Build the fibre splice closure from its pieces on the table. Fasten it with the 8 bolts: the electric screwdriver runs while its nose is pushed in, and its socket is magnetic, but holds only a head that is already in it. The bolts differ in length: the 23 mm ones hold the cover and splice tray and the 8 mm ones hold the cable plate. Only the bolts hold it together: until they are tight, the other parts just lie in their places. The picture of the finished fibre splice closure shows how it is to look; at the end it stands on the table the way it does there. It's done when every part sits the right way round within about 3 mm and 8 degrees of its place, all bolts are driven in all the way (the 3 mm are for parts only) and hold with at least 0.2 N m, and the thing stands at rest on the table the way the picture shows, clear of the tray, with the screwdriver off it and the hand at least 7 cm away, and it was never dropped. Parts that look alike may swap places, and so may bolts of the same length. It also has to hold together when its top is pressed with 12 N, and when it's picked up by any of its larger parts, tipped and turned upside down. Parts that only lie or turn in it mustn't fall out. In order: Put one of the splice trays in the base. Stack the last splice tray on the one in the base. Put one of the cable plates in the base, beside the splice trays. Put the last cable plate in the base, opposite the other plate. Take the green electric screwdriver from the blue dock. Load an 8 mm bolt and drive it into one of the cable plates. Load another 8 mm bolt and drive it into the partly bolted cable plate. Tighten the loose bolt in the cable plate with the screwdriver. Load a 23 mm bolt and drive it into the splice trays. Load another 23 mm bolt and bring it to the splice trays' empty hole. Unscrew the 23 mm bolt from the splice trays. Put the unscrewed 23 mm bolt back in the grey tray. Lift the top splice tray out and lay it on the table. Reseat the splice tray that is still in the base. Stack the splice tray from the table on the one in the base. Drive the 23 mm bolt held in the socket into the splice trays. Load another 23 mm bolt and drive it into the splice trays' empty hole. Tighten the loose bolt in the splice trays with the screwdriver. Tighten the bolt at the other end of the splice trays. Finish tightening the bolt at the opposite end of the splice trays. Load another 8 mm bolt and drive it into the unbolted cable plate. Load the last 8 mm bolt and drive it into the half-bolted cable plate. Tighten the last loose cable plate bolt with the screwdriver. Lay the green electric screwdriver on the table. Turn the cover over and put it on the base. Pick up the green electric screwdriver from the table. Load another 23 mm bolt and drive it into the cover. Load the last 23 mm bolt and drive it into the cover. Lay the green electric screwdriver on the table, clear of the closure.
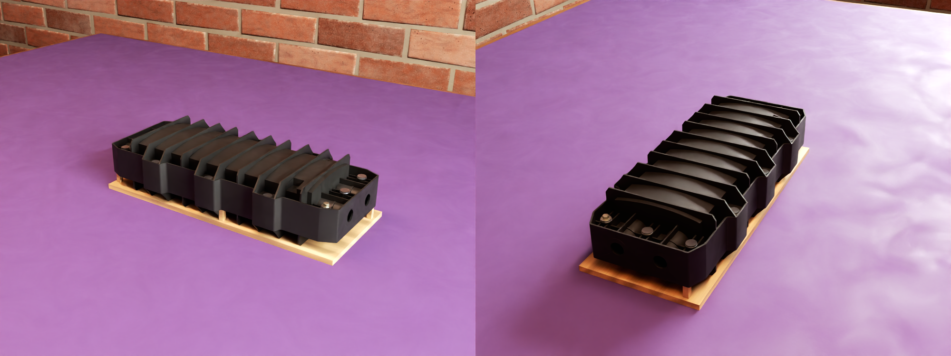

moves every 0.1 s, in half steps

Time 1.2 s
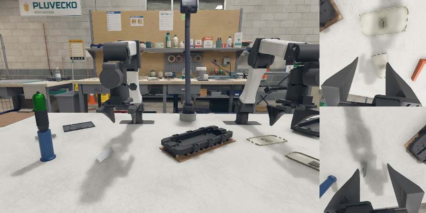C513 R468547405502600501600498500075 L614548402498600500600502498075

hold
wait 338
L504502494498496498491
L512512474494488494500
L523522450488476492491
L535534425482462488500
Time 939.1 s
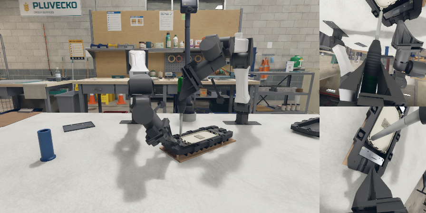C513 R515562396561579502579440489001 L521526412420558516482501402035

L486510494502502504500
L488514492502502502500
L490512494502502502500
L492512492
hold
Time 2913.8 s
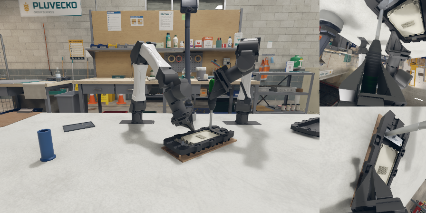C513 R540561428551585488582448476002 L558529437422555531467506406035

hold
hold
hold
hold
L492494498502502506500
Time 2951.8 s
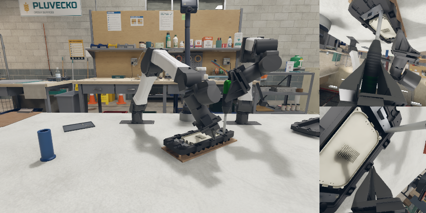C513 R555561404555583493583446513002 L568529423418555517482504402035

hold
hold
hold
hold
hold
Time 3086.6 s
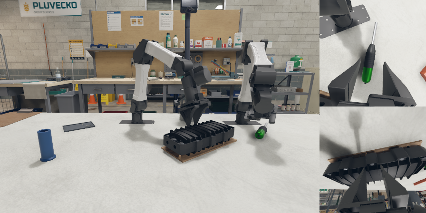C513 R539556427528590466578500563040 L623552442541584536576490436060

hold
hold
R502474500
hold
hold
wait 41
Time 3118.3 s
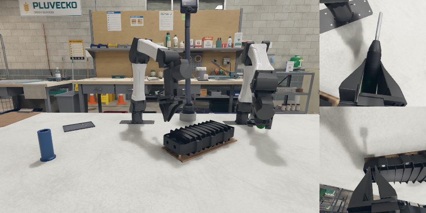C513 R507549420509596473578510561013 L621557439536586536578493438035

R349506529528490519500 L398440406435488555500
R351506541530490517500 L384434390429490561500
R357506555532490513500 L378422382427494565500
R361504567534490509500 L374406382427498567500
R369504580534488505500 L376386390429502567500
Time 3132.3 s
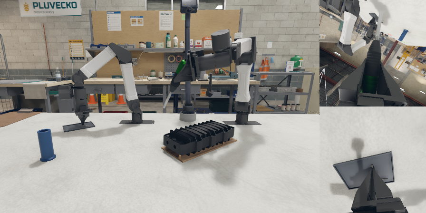C513 R392571476496600497581505559002 L516507421405518526480531407035

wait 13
R504516494
R504494498498502498500
R506472500498504498500
R514458496496508496500
R526448488494514492500
R540436473488526490500
R559436457482540486500
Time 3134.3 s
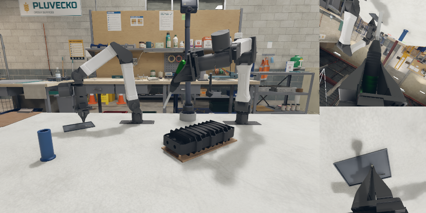C513 R394567475499600496584503554002 L516507421405518526480531407035

R595452442480554476500
R629470432481568464500
R649480429483574456500
R657482425487578450500
R665482429493580446500
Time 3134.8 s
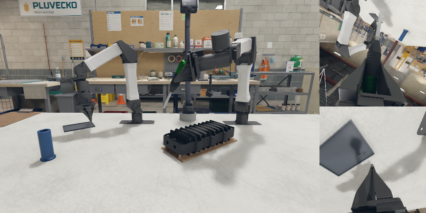C513 R412562462512598485596492526002 L516507421405518526480531407035

R671482435501580442500
R677474443507578438500
R679466449513578436500
R677454455519578436500
R675448459525578436500
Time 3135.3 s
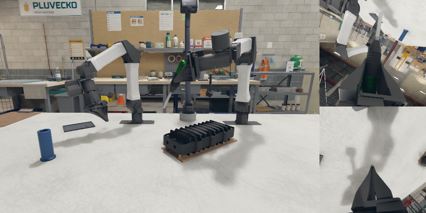C513 R438559451534592479592463490002 L516507421405518526480531407035

R671444459531580435500
R665446457537582435500
R655452449541584433500
R643460443543586435500
R637464442551588433500
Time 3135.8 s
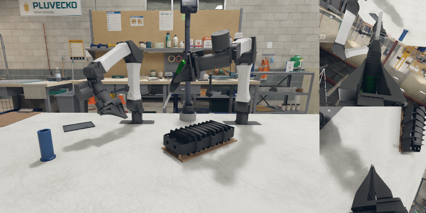C513 R464553443555581479563443448002 L516507421405518526480531407035

R631466444557586433500
R623466448563584435500
R617462452571580435500
R607462458577574435500
R599462464581568437500
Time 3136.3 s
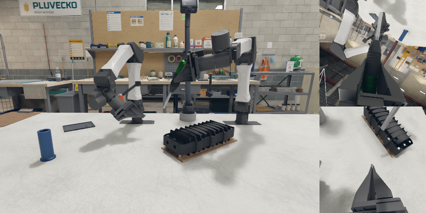C513 R486549438573566482515459410002 L516507421405518526480531407035

R591466472585562440500
R584470480589556444500
R574472487583546449500
R562472491573536459500
R548468489551524471500
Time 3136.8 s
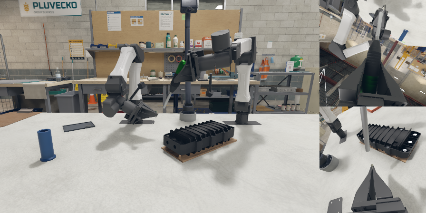C513 R500545437586550491486506401002 L516507421405518526480531407035

R536462487530514481500
R524464490516508488500
R516468498508502492500
hold
R506478500
hold
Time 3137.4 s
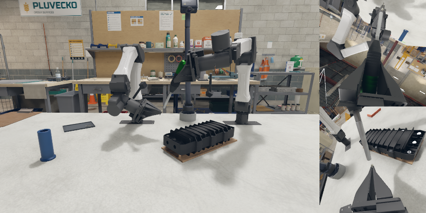C513 R504542437588546493484517403002 L516507421405518526480531407035

hold
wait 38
R506482496498500496500
R510482490494500492500
R514480488492500490500
R514480492494498490500
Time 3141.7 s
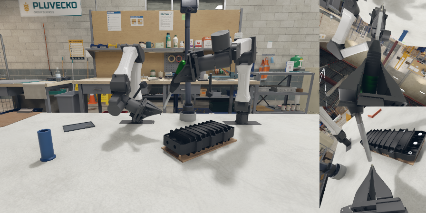C513 R505542437589545494485517403002 L516508421405518526480531407035

R510482498496498490500
hold
hold
hold
hold
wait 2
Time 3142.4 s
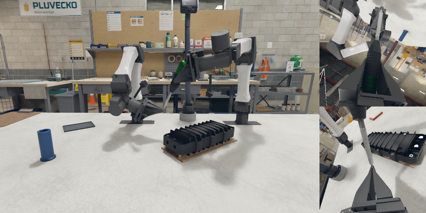C513 R505541437590543494485517403002 L516508421405518526480531407035

hold
hold
hold
hold
hold
hold
hold
hold
hold
hold
hold
hold
hold
hold
hold
hold
hold
hold
hold
hold
hold
hold
hold
R502492500
R500496498502500500500
R498500498504502500500
R500500500502502500500
R500498500500500500500
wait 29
R500498500498500500500
R500498502496498500500
R500498502494498500500
R500498500496498500500
R500498500498500500500
hold
hold
hold
hold
hold
hold
hold
hold
hold
hold
hold
hold
hold
hold
hold
hold
hold
hold
hold
hold
hold
hold
hold
hold
hold
hold
hold
R500498500500500500500
R500498498502502500500
R500498498504502500500
hold
R500498498500500500500
hold
hold
hold
hold
hold
hold
hold
hold
hold
hold
hold
hold
hold
hold
hold
hold
hold
hold
hold
hold
hold
hold
hold
hold
hold
hold
hold
hold
R500498500
R504500500504500500500
R506500500506500500500
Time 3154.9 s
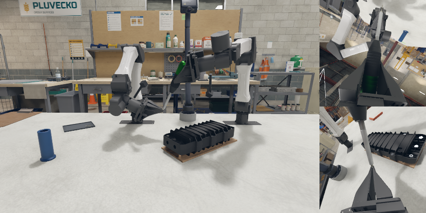C513 R505541437590543494485517403002 L516508421405518526480532407035

R506500500504500500500
R504500502500498500500
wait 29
R502494500498500498500 L496462506490508514500
R502490496498502494500 L500452506488506514500
R502482494496502490500
R502476492496504488500 L498458510490506512500
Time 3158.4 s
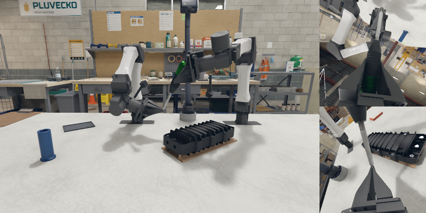C513 R506540437591542494485518403002 L516508421405518526480532407035

R504468490494504484500 L496468512492506510500
R504460488492504480500 L496478514496506506500
R504448484490506474500 L496490516500506504500
R504434478487508466500 L494504520504508500500
R504420474485510460500 L494514524508508496500
R505408472483510454500 L494524526510508494500
R505406472483510454500 L493528528512508492500
R503408472483510454500
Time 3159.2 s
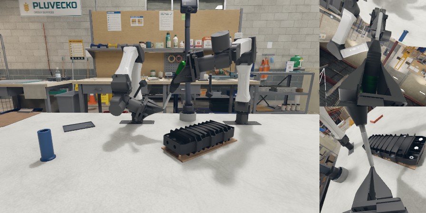C513 R506538437592539494486518403002 L516508421405518527480532407035

R502430478487508466500 L494514522508506496500
R502460486490506482500 L496496514502506502500
R500480492494504492490 L496482510498506504500
R502488496496502496500 L496474510494506508500
R502488496496502496500 L496472510
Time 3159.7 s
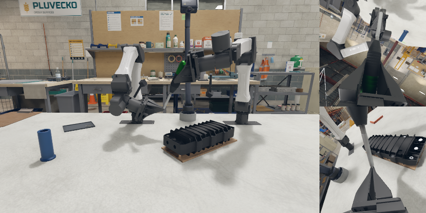C513 R506539436592539493485518403001 L516508421405518527480532407035

R502488496496502496506 L496472510
hold
hold
R502486496496502494506
hold
hold
hold
hold
hold
hold
hold
hold
hold
hold
hold
hold
hold
hold
hold
hold
hold
hold
hold
hold
hold
hold
hold
hold
hold
hold
hold
hold
hold
hold
hold
hold
hold
hold
hold
hold
hold
hold
hold
hold
hold
hold
hold
hold
hold
hold
hold
hold
hold
hold
hold
hold
hold
hold
hold
hold
hold
L496472510492506508500
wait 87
R502486496
hold
hold
hold
hold
hold
hold
hold
hold
hold
hold
hold
hold
hold
hold
hold
hold
hold
hold
hold
hold
hold
hold
hold
hold
hold
hold
hold
hold
hold
hold
hold
hold
hold
hold
hold
hold
hold
R502488496 L496468510
R502490498498500496500 L498458508488506512500
R502482496496502492500
R502456488492504480500 L496482516498506506500
R504432480487508468500 L494504522506508498500
R504416476485508460500 L492516526510508494500
L494518526
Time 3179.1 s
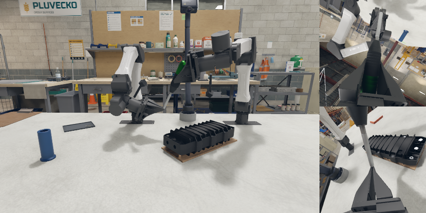C513 R506538436592538493485519403002 L516508421405518527480532407035

R502442482489506472500 L494504520504508500500
R502466488492504484500 L496488516500506504500
R500478492494502490500 L496476512496506506500
R500484494496502494500 L498470512494506508500
L498470512
R502482496
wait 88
L496470512
R502484496496502494500 L498462510490506510500
R502488498 L500452508488506514500
R502472492494504486500 L500468512492506510500
R504444484488506474500 L498496518502508502500
R504424478485508464500 L496514526508508496500
R502408474483510456500 L495530530514508490500
R501398472481512452500 L493538532516508488500
R499394470479512450500 L493544534518508486500
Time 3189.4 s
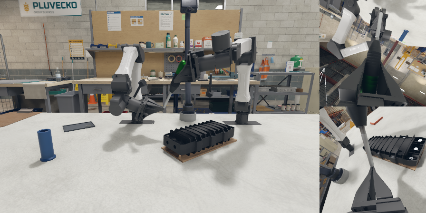C513 R506537436593537493485519403002 L516508421405518527480532407035

R499396470479512450500 L493546534
R499398472479512452490
R500422478483508464500 L495528528514508492500
R500456488488504480500 L498504522506508498500
R500474494490502490500 L498488518500506504500
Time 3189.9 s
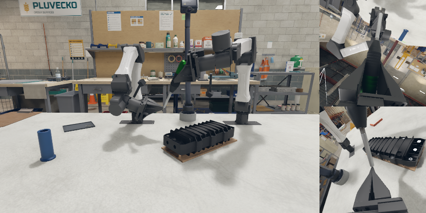C513 R506537436593536492484519403000 L516508420405518527480532407035

R502482496494500494500 L500478514496506506500
R502482496494500494500 L498474514
L498474514496506506500
R502480496
R502480496494502492506
